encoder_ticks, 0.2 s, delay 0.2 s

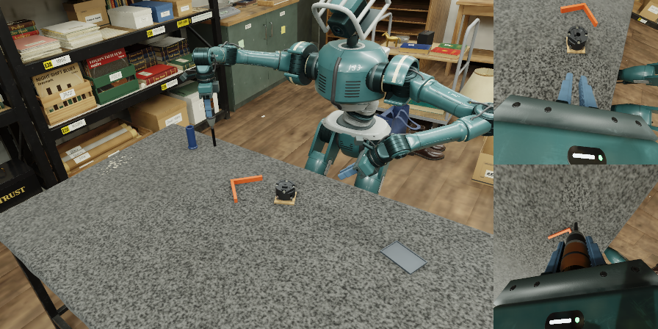R joints 107 53 -89 82 -82 105 82, 505 -336 1070, 1 -1 -100, -79 -61 0, 38. L joints 69 74 -81 116 -64 47 -52, 414 184 921, 16 -72 -67, -98 -21 -1, 14. Torso joints 360. Base. Camera 1412 636 1671, -63 -56 -54, -63 78 -7
3262,2647,1038,2980,1112,3247,2986,38,2834,2888,1131,3372,1316,2581,1457,14,360,0,0,2048

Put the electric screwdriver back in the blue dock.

3299,2763,1011,2957,1084,3274,3041,0,2835,2889,1132,3374,1315,2581,1459,14,359,0,0,2048
